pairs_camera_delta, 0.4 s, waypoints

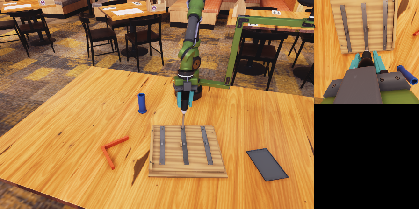R 121 -3 905, 2 91 41, -100 5 -6, 39. Camera 720, -2 -80 -60

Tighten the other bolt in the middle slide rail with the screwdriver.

position x=+0 y=-2 z=-9 rotation rx=+0.3 ry=+0.3 rz=-0.4 grip=-9
